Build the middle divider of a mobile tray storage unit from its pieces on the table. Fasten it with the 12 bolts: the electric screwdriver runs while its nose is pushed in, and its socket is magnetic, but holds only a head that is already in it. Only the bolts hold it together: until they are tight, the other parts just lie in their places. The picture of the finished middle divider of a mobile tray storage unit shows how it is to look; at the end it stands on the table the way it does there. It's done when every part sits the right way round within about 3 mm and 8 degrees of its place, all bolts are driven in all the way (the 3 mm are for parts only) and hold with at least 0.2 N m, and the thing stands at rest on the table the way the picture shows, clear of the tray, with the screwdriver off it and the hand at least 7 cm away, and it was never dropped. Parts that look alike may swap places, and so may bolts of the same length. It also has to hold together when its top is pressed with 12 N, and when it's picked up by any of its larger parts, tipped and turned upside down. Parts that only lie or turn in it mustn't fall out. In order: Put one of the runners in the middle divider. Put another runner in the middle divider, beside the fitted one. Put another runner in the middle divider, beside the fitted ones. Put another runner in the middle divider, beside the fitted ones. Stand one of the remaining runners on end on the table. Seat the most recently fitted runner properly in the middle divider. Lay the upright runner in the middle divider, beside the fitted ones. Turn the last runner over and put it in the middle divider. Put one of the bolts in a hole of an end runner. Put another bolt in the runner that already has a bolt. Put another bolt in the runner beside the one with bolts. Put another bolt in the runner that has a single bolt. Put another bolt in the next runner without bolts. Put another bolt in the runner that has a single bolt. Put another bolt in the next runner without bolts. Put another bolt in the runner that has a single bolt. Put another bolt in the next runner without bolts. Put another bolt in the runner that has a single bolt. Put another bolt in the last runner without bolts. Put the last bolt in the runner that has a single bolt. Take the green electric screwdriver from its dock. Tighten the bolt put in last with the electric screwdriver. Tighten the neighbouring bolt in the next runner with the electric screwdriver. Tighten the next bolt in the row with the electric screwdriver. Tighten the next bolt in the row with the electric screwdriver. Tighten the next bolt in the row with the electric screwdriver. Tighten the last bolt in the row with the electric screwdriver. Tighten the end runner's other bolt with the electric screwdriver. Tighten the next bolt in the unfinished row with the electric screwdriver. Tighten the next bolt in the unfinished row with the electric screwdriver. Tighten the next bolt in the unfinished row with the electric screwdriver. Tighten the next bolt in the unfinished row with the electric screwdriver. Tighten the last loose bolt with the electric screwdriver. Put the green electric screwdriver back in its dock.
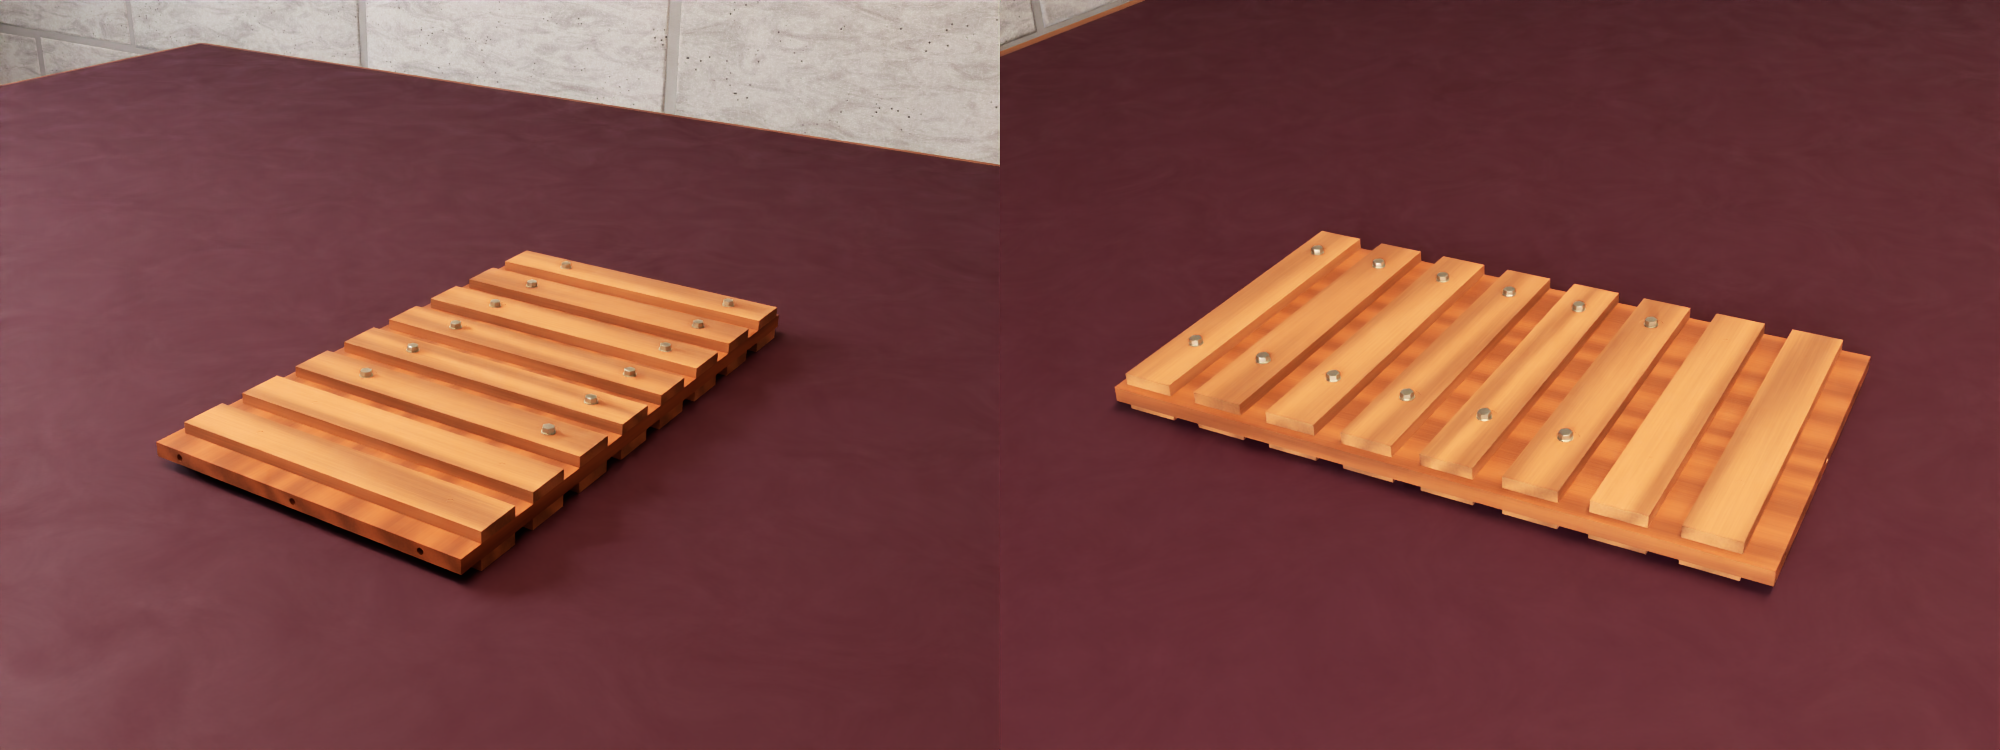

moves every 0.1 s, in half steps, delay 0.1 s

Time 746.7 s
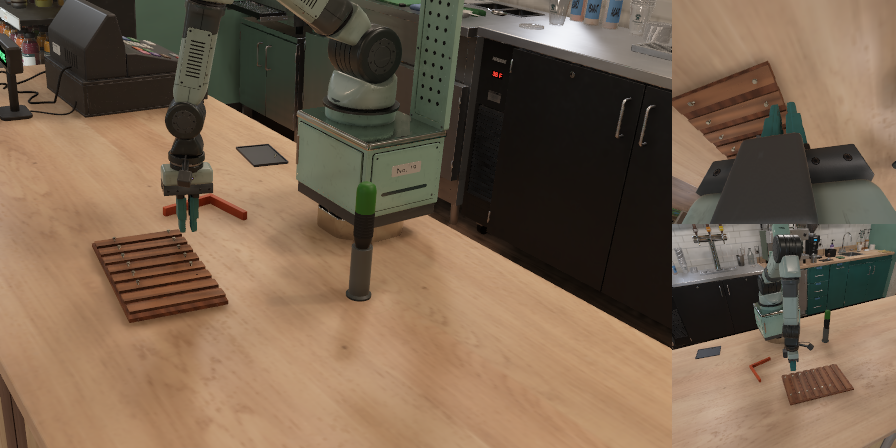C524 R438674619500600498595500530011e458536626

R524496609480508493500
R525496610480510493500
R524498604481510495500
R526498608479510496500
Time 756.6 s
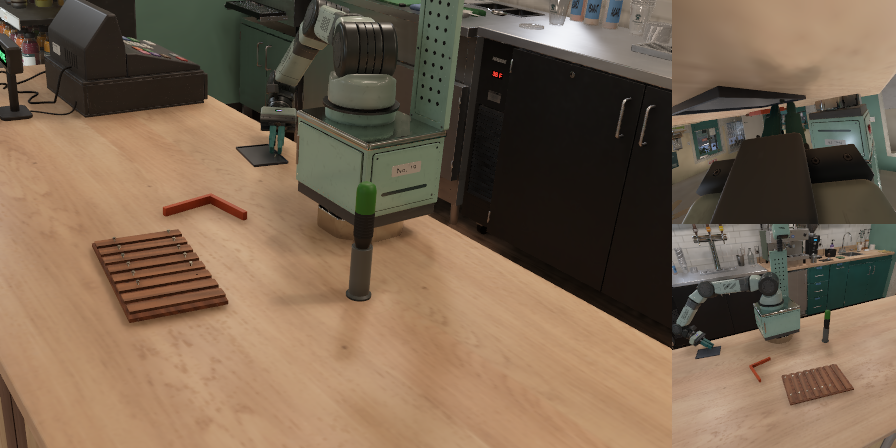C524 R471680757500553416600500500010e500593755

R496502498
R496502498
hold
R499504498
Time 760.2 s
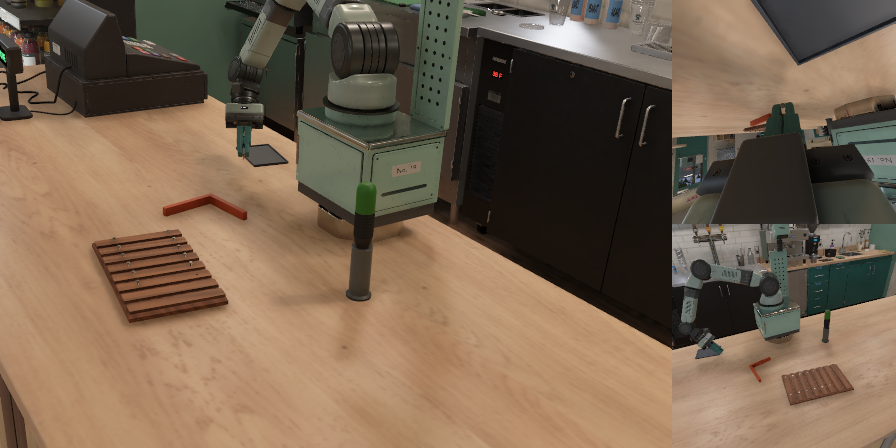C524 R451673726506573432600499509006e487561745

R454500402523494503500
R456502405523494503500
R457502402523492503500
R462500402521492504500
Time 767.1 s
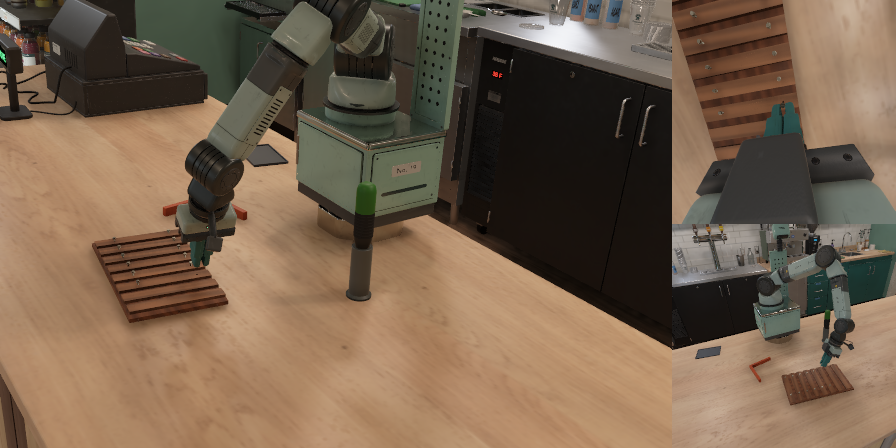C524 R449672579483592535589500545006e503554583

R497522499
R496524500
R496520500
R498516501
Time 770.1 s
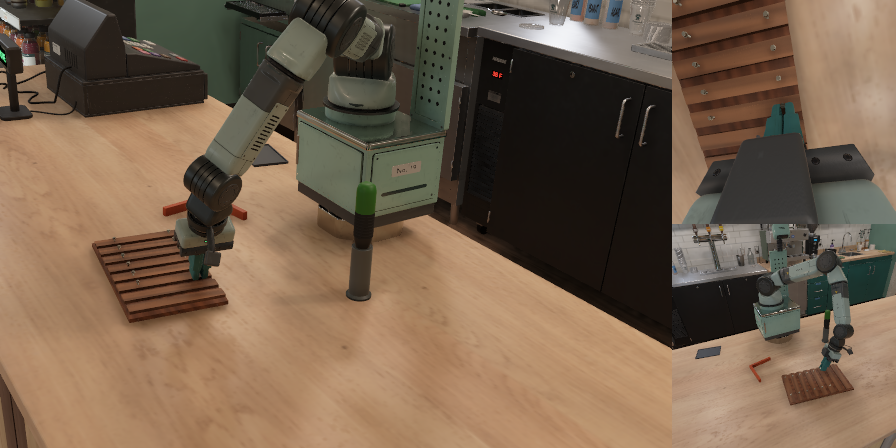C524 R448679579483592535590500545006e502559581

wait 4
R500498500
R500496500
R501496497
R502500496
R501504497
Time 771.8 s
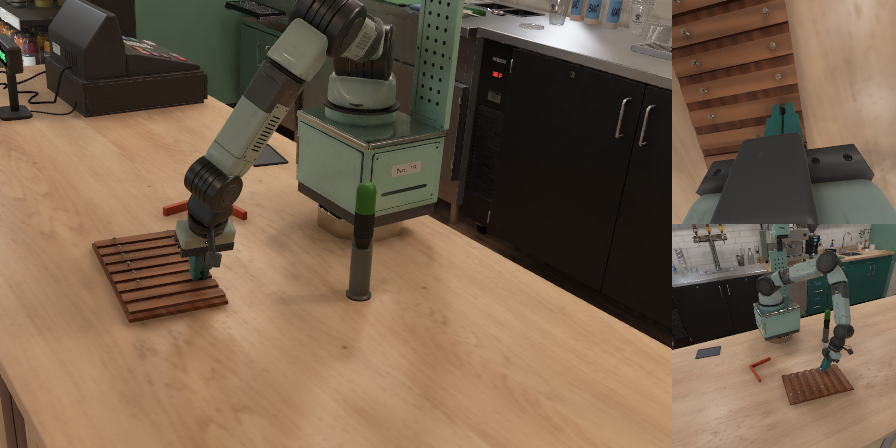C524 R448679579483592535589500545006e502560581

hold
hold
R500502500
R500504500500500500514
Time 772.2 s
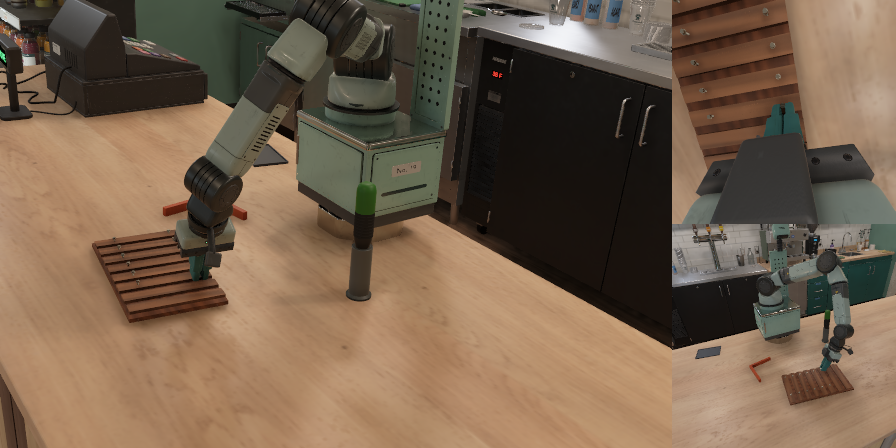C524 R448679579483592535589500545006e502560581

R500504500500500500505
hold
hold
hold
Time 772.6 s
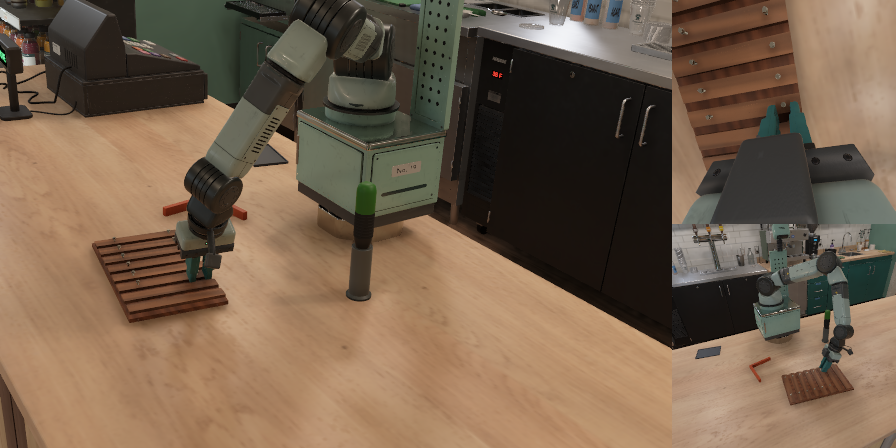C524 R448680579483592535589500545012e502560581

hold
hold
hold
hold
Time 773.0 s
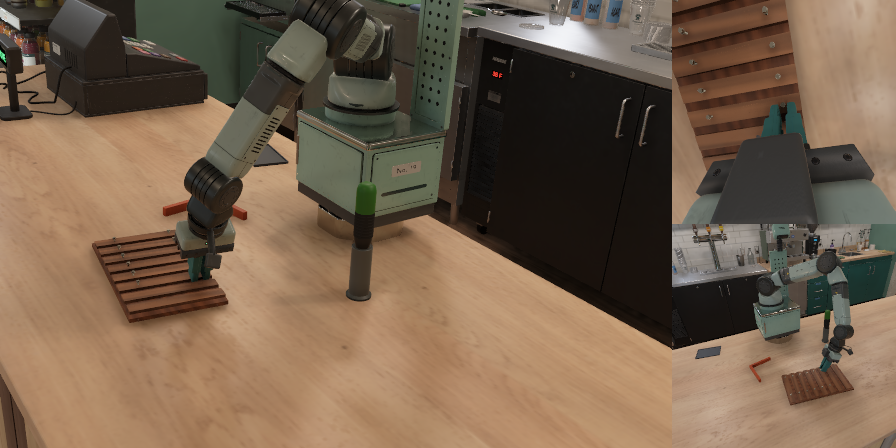C524 R448680579483592535589500545011e502560581

hold
hold
hold
hold
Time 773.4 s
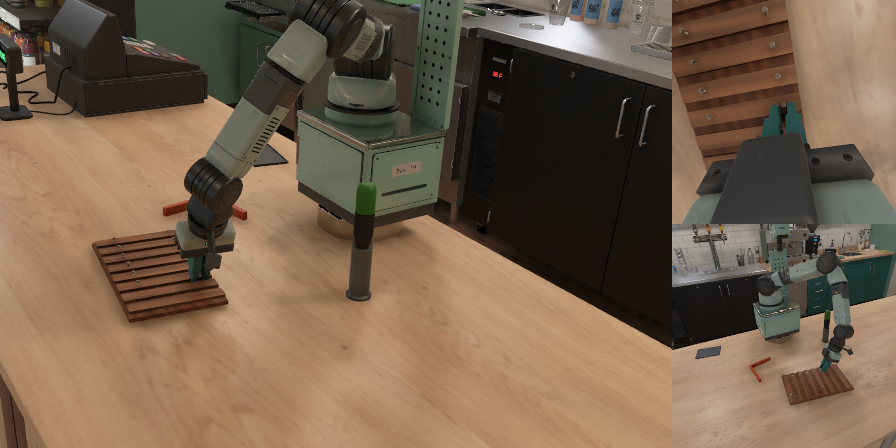C524 R448680579483592535589500545011e502560581

hold
hold
hold
hold
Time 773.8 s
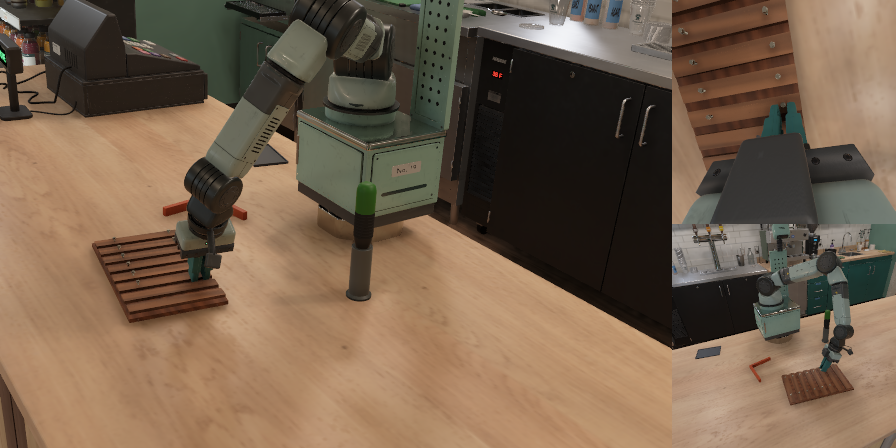C524 R448680579483592535589500545011e502560581

hold
hold
hold
hold
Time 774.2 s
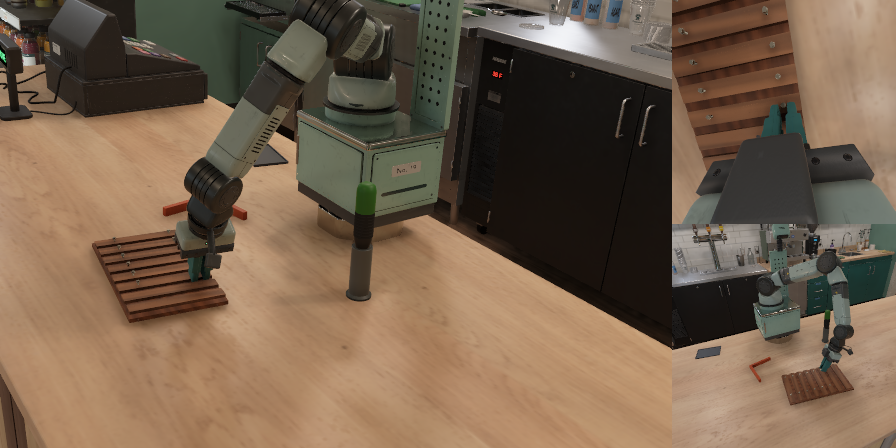C524 R448680579483592535589500545011e502560581

hold
hold
hold
hold
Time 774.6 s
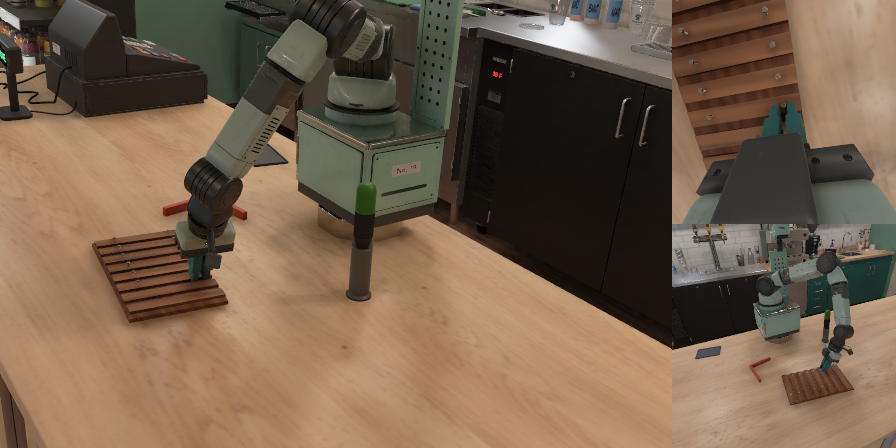C524 R448680579483592535589500545011e502560581

hold
hold
hold
hold
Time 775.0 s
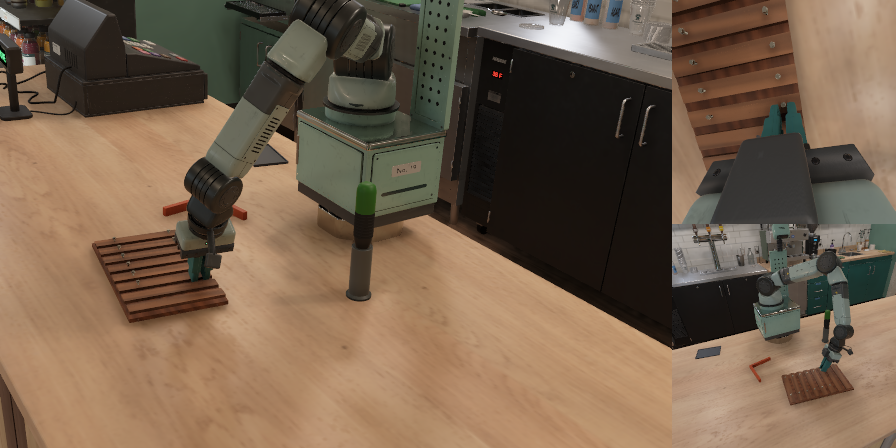C524 R448680579483592535589500545011e502560581

hold
hold
hold
hold
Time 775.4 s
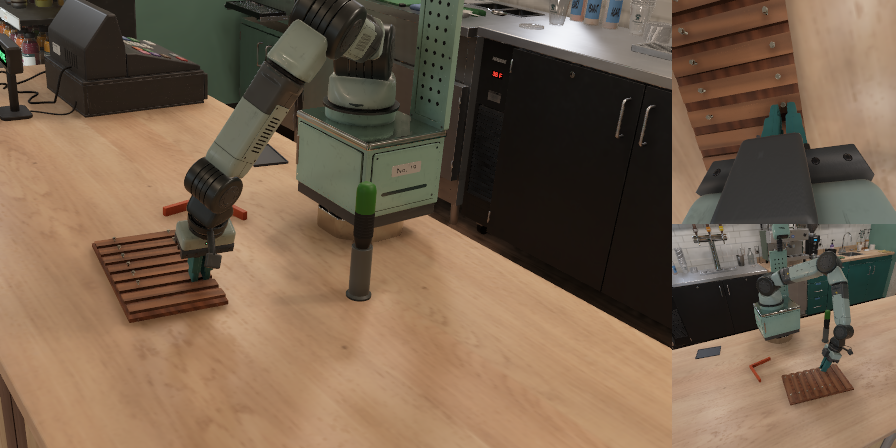C524 R448680579483592535589500545011e502560581

hold
hold
hold
hold
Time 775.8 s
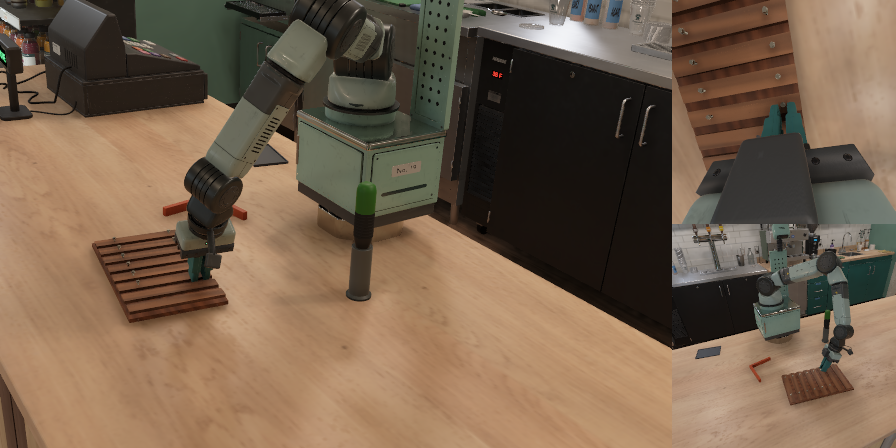C524 R448680579483592535589500545011e502560581

hold
hold
hold
hold
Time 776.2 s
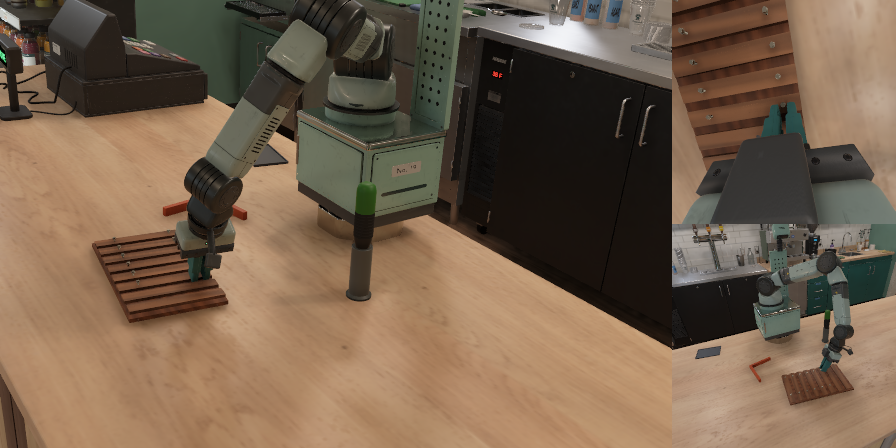C524 R448680579483592535589500545011e502560581

hold
hold
hold
hold
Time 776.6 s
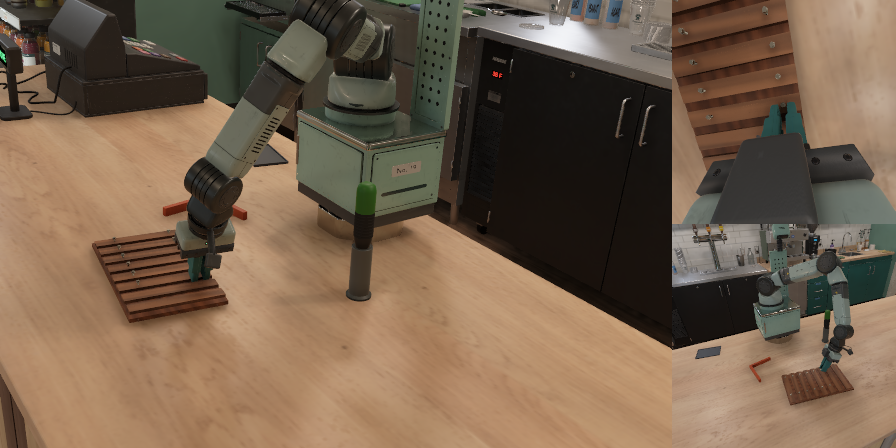C524 R448680579483592535589500545011e502560581

hold
hold
hold
hold
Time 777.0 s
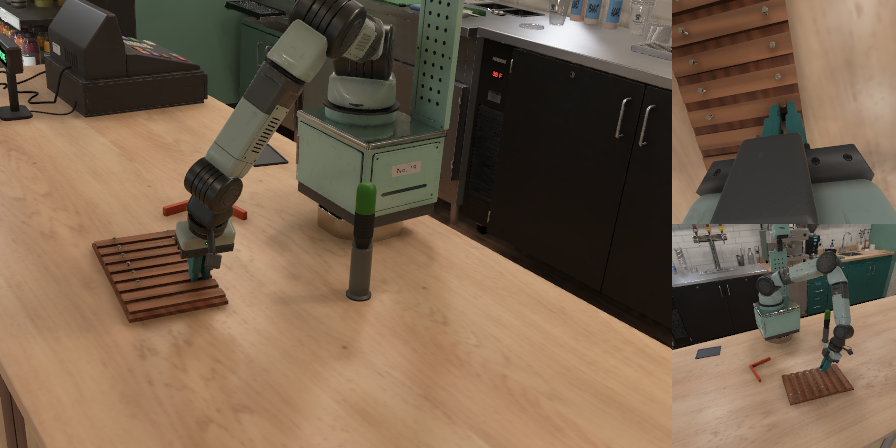C524 R448680579483592535589500545011e502560581

hold
hold
hold
hold
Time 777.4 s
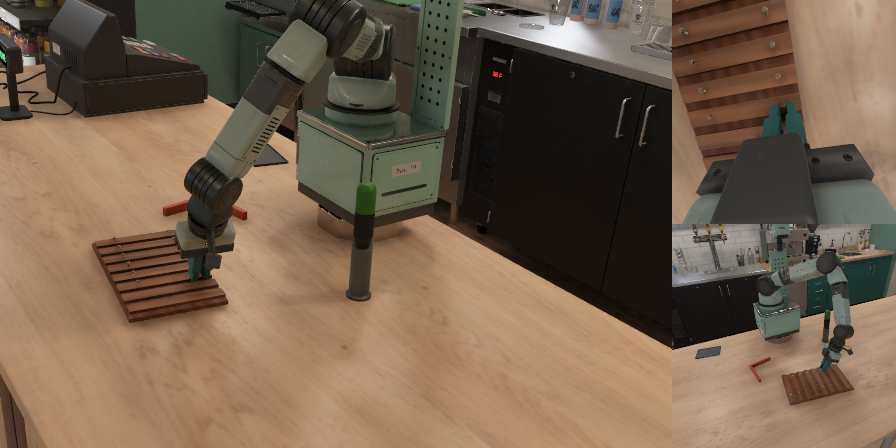C524 R448680579483592535589500545011e502560581

hold
hold
hold
hold
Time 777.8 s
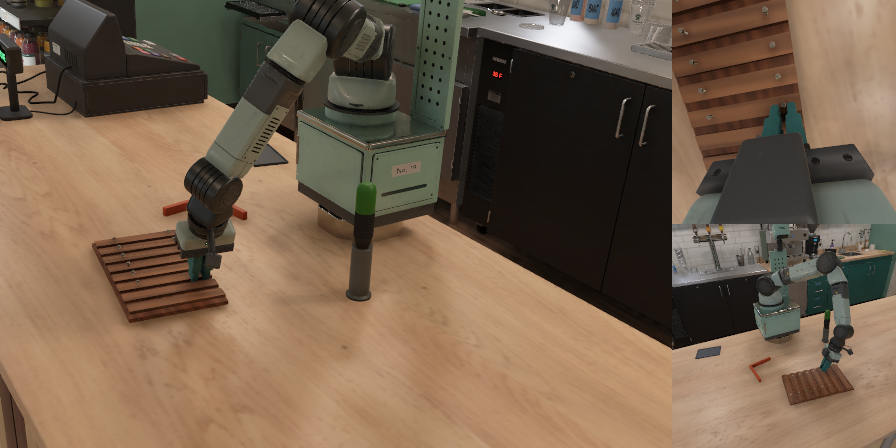C524 R448680579483592535589500545011e502560581

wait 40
R500498500
R500494500
R500486500
R502472499500498500500
R503454498500494500500
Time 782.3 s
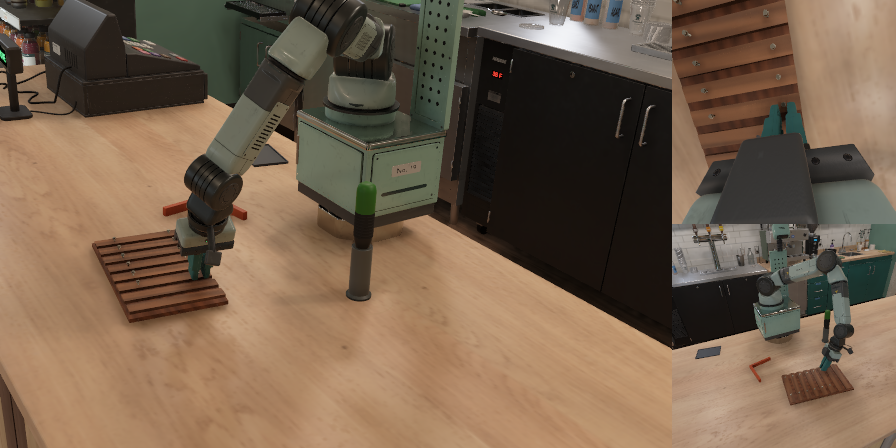C524 R448678579483592535589500545011e502559581

R509434499500490500500
R513418502500486500500
R519402501499480498500
R523392500499478498504
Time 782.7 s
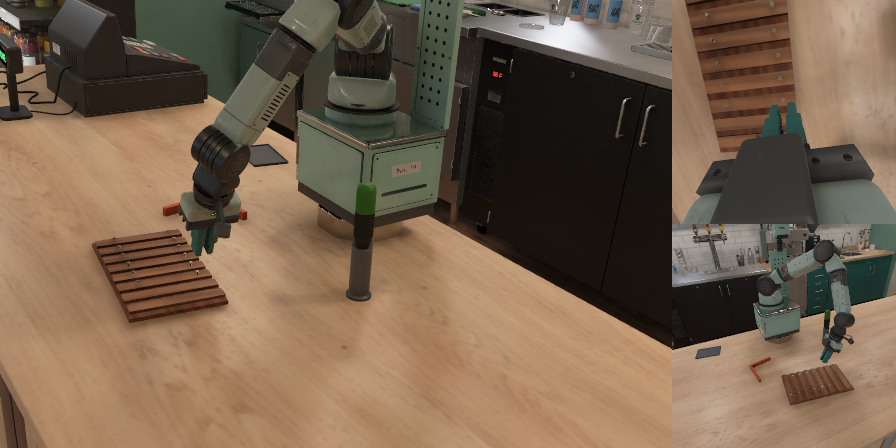C524 R450664579480592533585500552011e506549585

R525394499500476500500
R528394500500476500511
R530398499500478500500
R531400501499480498512
